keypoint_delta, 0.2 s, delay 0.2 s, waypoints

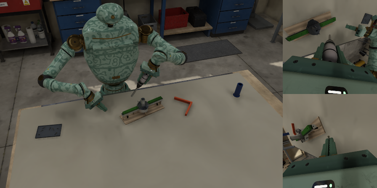R -233 1080 1068, 61 79 -1, -77 59 -25, 2. L 6 898 1132, -47 88 -1, -88 -47 0, 36. Base. Camera 1159, 0 66 75, 100 0 0

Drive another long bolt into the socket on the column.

R567504539522474509544462491 L500499500508505500491496500 B500499500
